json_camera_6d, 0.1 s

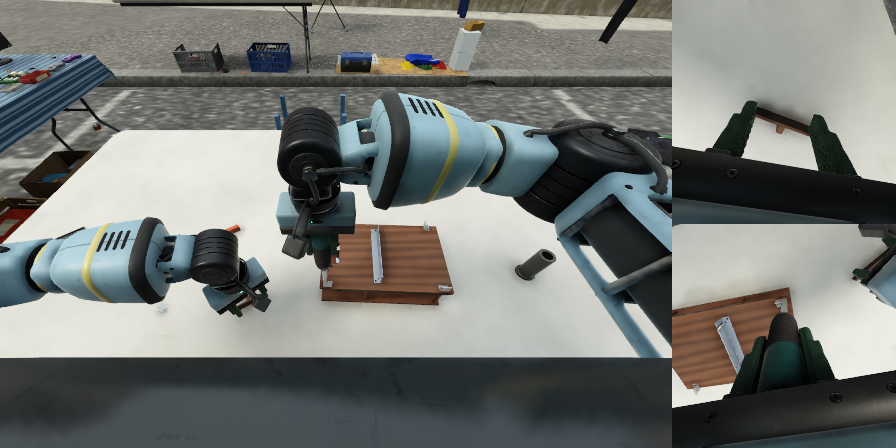R -26 43 438, 1 61 79, -100 1 1, 32. L -198 182 560, 0 62 79, -77 51 -39, 56. Base. Camera 610, 0 -62 -78
{"right": {"position": [-0.026, 0.043, 0.438], "rotation": [-0.001, 0.791, -0.612, -1.000, 0.008, 0.012], "gripper": 0.032}, "left": {"position": [-0.198, 0.182, 0.560], "rotation": [0.642, 0.600, -0.477, -0.767, 0.507, -0.395], "gripper": 0.056}, "base": [0.000, 0.000, 0.000]}

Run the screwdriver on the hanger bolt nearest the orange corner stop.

{"right": {"position": [-0.026, 0.044, 0.439], "rotation": [-0.001, 0.791, -0.612, -1.000, 0.008, 0.012], "gripper": 0.000}, "left": {"position": [-0.198, 0.183, 0.560], "rotation": [0.642, 0.600, -0.477, -0.767, 0.507, -0.394], "gripper": 0.056}, "base": [0.000, 0.000, 0.000]}
